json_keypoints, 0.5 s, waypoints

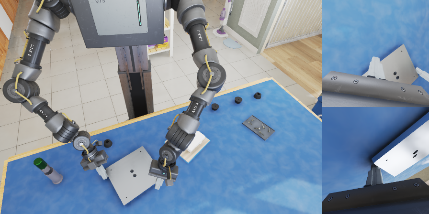R 553 -146 18, 47 34 -81, -17 94 29, 0. L 639 102 79, 28 -30 -91, -25 -94 23, 0. Base. Camera 935 114 929, -66 3 -75, 7 100 -2
{"right": {"points": [495.7, -186.7, 115.6, 554.2, -155.7, 15.1, 550.9, -136.9, 20.9]}, "left": {"points": [604.8, 138.1, 188.2, 636.4, 93.0, 81.1, 641.4, 111.8, 76.6]}, "base": [0.0, 0.0, 0.000]}

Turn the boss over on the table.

{"right": {"points": [449.0, -193.7, 132.1, 507.1, -162.3, 31.4, 503.6, -143.2, 37.4]}, "left": {"points": [604.8, 138.0, 188.4, 636.5, 92.9, 81.3, 641.5, 111.8, 76.8]}}
